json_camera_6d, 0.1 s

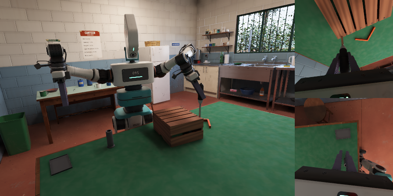R -418 26 851, 6 96 26, -32 -23 92, 14. L 333 -12 1011, 54 80 26, -6 -27 96, 31. Base. Camera 555, -5 -96 -26
{"right": {"position": [-0.418, 0.026, 0.851], "rotation": [-0.945, 0.137, -0.298, -0.323, -0.232, 0.917], "gripper": 0.014}, "left": {"position": [0.333, -0.012, 1.011], "rotation": [-0.841, 0.532, 0.099, -0.058, -0.272, 0.961], "gripper": 0.031}, "base": [0.000, 0.000, 0.000]}

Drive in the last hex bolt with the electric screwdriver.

{"right": {"position": [-0.418, 0.026, 0.851], "rotation": [-0.945, 0.138, -0.298, -0.323, -0.232, 0.918], "gripper": 0.014}, "left": {"position": [0.332, -0.015, 1.010], "rotation": [-0.835, 0.542, 0.099, -0.058, -0.265, 0.962], "gripper": 0.000}, "base": [0.000, 0.000, 0.000]}
